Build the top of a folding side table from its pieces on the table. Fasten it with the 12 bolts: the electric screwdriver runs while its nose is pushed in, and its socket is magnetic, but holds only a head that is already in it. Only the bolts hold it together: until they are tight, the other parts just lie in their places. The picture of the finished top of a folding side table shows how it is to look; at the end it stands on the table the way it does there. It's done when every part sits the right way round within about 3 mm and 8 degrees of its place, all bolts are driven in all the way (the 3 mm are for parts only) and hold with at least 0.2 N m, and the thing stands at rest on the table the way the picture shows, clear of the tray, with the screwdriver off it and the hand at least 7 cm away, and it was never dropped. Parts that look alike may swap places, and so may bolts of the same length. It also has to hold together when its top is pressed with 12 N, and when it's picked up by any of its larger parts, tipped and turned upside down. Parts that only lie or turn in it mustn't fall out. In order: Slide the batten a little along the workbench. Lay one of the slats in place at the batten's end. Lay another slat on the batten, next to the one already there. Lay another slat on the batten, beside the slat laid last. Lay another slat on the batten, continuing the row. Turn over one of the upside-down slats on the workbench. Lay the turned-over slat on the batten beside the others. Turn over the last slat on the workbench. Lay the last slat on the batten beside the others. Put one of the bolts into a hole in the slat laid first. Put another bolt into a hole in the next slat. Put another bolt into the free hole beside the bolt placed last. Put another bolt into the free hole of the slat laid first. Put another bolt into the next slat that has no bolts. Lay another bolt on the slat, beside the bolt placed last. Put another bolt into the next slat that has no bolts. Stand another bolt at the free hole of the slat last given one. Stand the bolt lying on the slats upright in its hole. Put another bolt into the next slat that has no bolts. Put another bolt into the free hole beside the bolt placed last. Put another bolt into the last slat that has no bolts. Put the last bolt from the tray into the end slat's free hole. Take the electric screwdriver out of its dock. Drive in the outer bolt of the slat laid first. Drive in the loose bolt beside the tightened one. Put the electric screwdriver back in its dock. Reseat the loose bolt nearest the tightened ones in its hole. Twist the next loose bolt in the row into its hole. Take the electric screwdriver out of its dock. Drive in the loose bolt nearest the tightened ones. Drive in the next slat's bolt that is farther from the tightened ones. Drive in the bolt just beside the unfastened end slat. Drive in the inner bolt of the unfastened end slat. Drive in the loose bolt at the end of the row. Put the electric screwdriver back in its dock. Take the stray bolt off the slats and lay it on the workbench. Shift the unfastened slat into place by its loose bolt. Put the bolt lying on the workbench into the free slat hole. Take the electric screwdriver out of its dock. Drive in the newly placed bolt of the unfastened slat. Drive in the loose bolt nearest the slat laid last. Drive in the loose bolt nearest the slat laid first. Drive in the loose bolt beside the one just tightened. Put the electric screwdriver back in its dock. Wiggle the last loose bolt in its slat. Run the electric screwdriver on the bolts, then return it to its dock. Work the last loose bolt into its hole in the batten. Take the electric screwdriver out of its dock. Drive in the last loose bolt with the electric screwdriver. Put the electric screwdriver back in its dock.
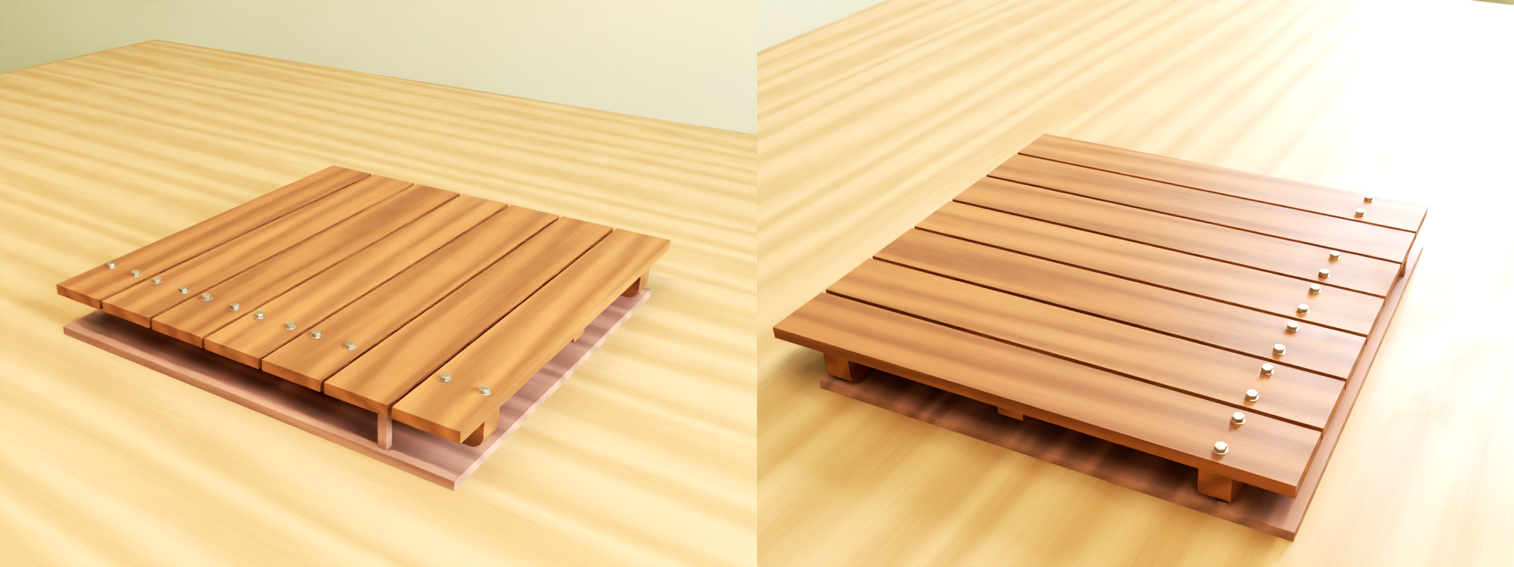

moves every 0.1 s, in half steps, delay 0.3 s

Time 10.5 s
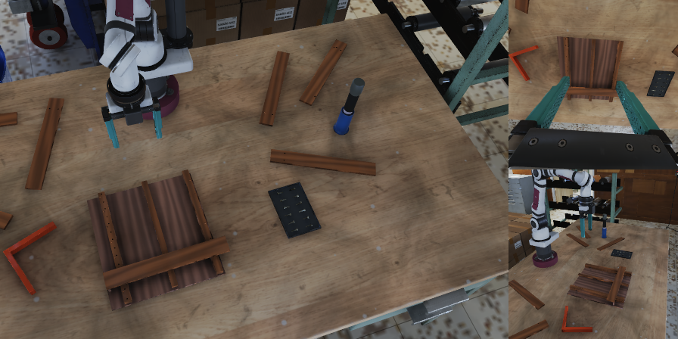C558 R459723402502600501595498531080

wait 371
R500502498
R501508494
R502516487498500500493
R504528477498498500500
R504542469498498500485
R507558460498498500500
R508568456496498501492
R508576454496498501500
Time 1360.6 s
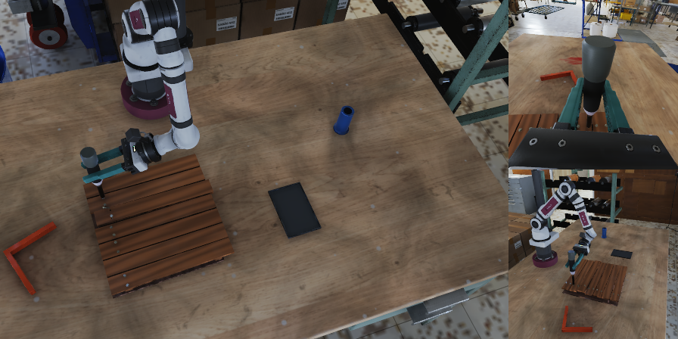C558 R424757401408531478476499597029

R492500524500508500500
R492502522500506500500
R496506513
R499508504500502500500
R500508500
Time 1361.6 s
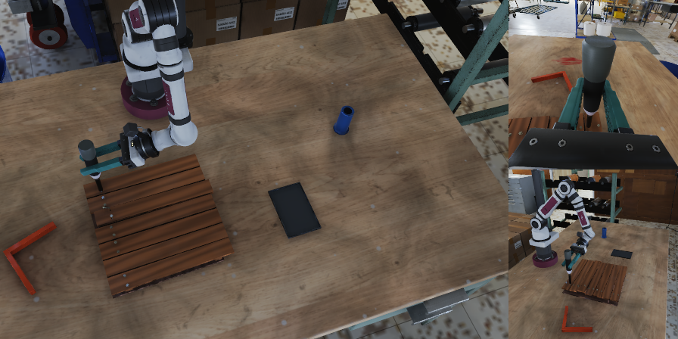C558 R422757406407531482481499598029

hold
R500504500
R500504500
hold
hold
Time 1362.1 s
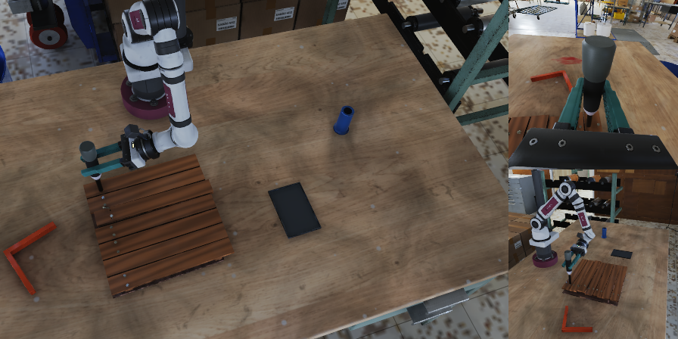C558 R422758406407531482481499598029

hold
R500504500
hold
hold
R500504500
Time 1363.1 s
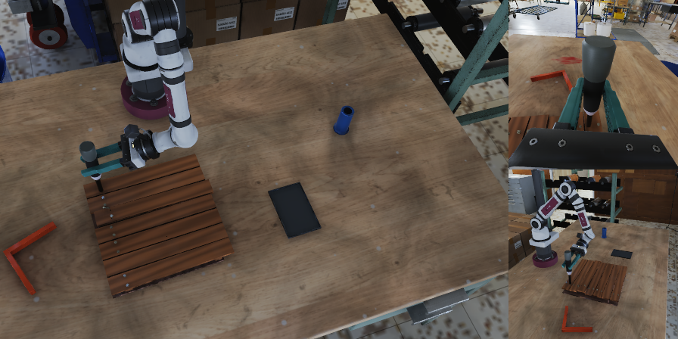C558 R422759406407531482481499598029

R500504500
hold
hold
R500504500
hold
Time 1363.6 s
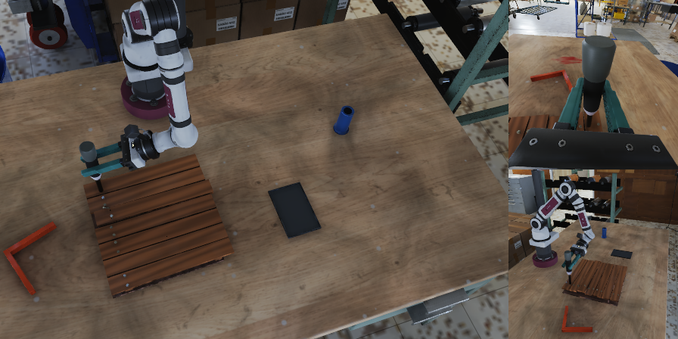C558 R422759406407531482481499598029

hold
R500504498
hold
R500504500
hold
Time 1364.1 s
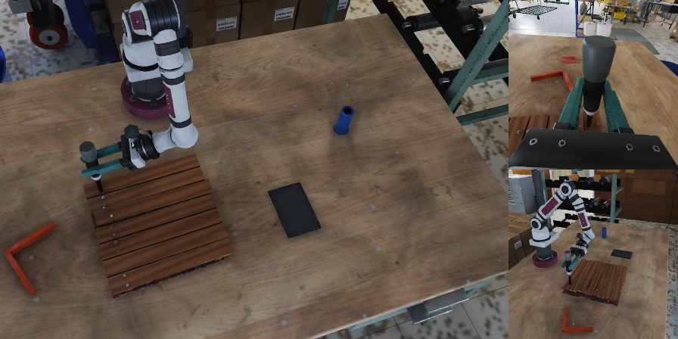C558 R422759406407531482481499598029

hold
R500504500
hold
hold
hold
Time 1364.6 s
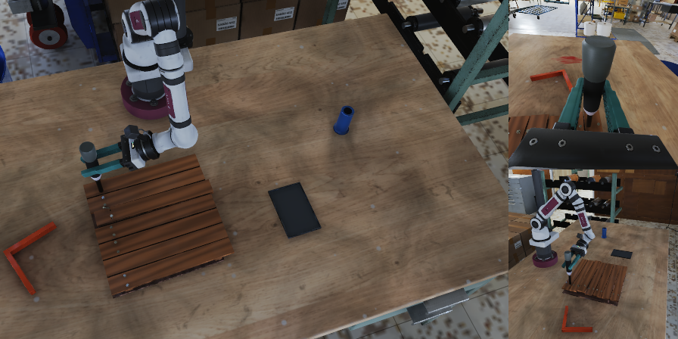C558 R422759406407531482481499598029

R500504498
hold
R500504500
hold
hold
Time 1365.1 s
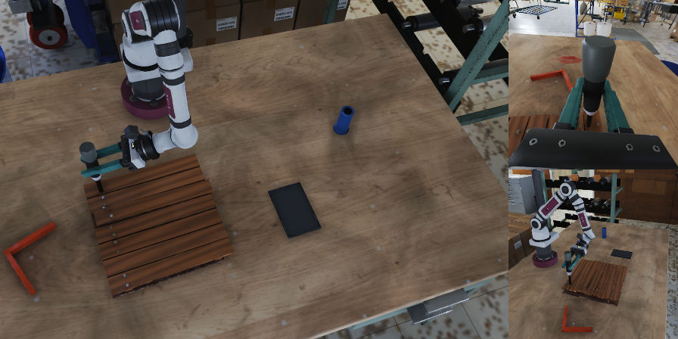C558 R422759406407531482481499598029

hold
hold
R500504500
hold
hold
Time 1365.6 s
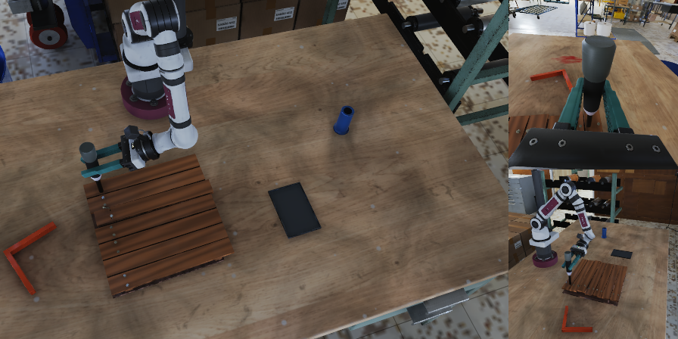C558 R422760406407531482481499598029

R500504500
hold
hold
R500504500
hold
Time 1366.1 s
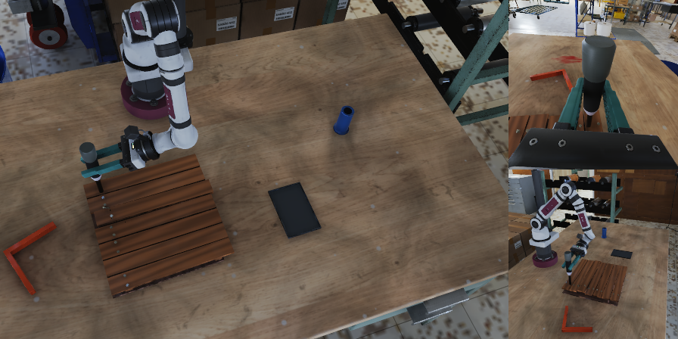C558 R422760406407531482481499598029

hold
hold
hold
hold
hold
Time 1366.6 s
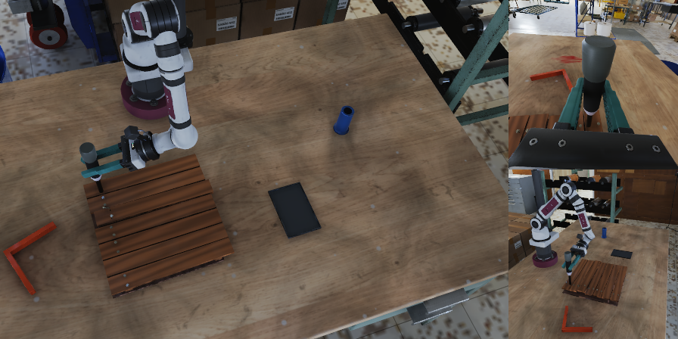C558 R422760406407531482481499598029

hold
hold
hold
hold
hold
hold
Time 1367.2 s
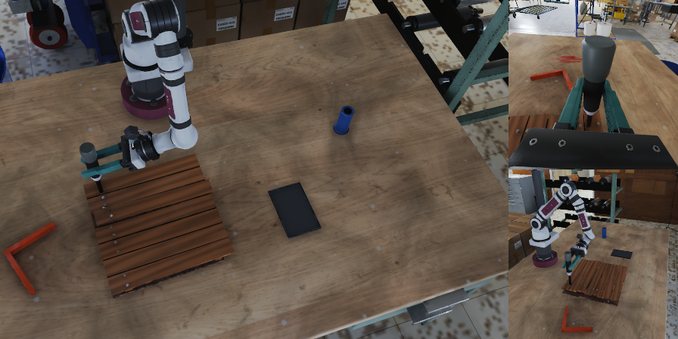C558 R422760406407531482481499598029

hold
hold
hold
hold
hold
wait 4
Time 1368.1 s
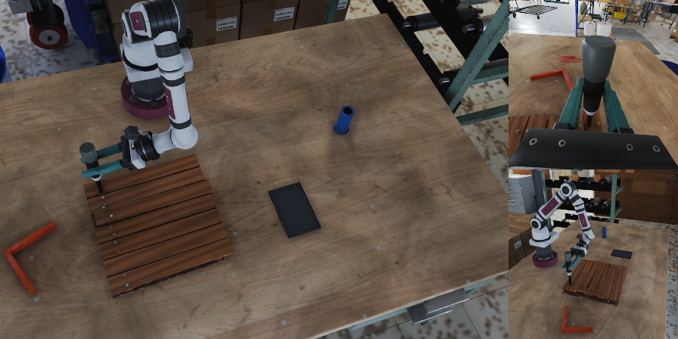C558 R422760406407531482481499598029

hold
hold
hold
hold
hold
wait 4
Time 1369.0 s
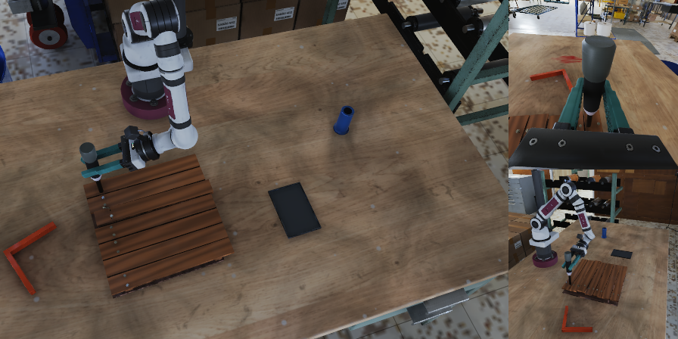C558 R422760406407531482481499598029

hold
hold
hold
hold
hold
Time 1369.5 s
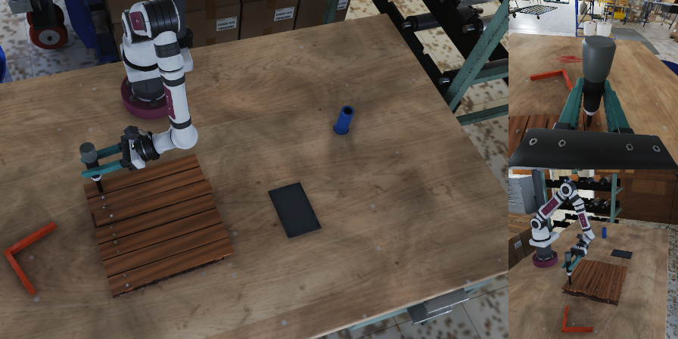C558 R422760406407531482481499598029

hold
hold
hold
hold
hold
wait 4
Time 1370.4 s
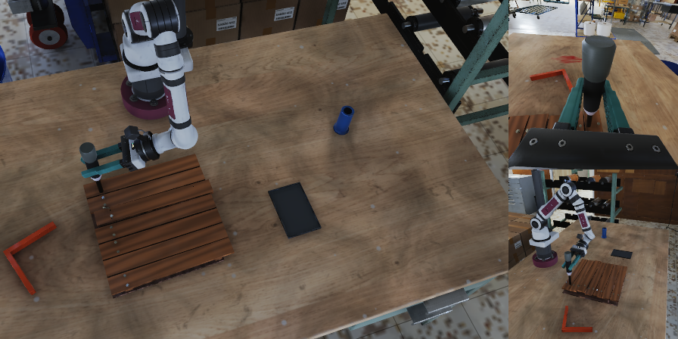C558 R422760406407531482481499598029

hold
hold
hold
hold
hold
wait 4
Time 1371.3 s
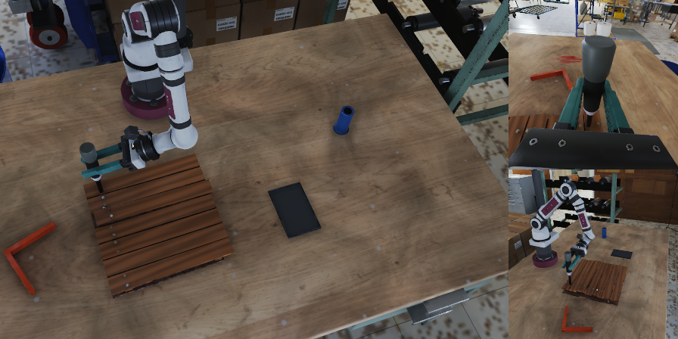C558 R422760406407531482481499598029

hold
R500502498
R500496500
R500494500
R500496500
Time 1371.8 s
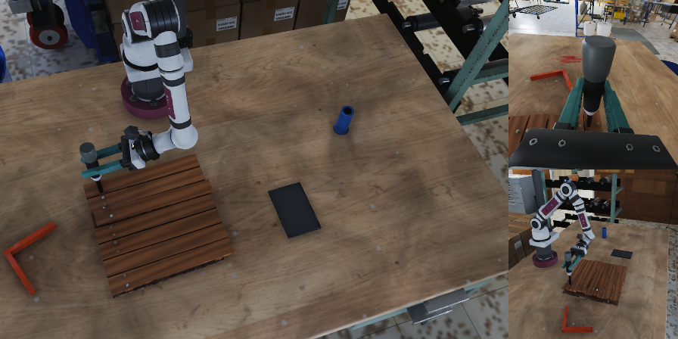C558 R422760406407531482481499598029

R502496498500496500500
R502496498500490500500
R502496498
R500494500
R500494500
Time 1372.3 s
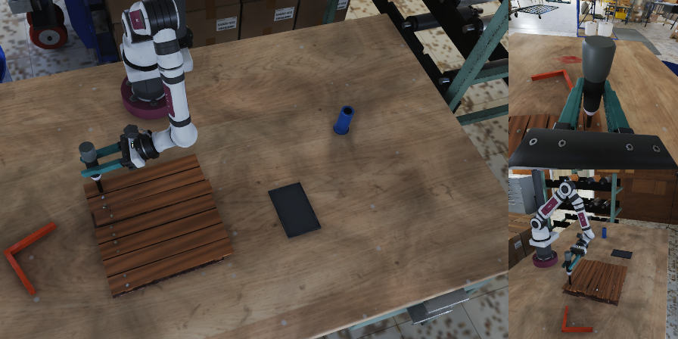C558 R422759406407531479477499597029

R500496500
hold
R500498500500498500500
hold
hold
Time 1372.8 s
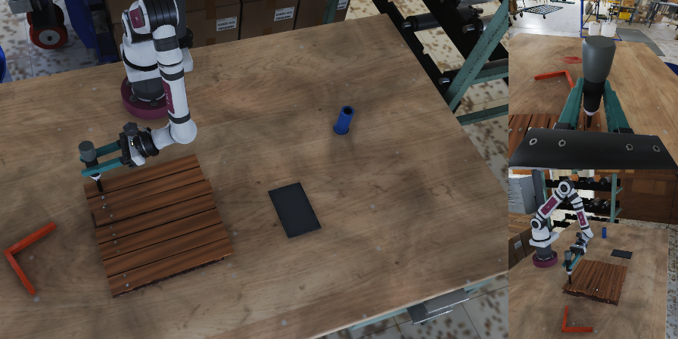C558 R422758406408532478477499597029

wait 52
R500498500
R500494500
R502488500
R502484500
R499486504498502500500
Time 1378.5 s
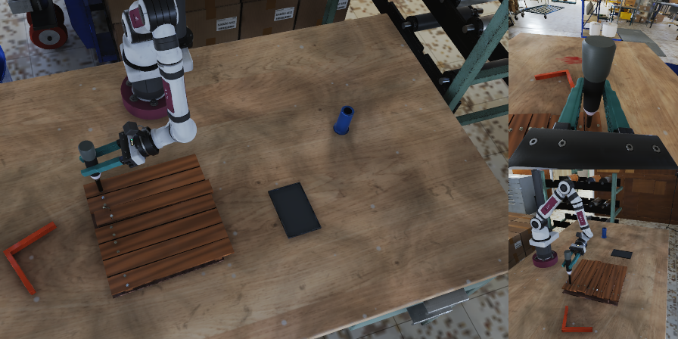C558 R422757406408532477476499597029

R496492513
R493496519500504500500
R492500526500508500500
R492502526500508500500
R495504517
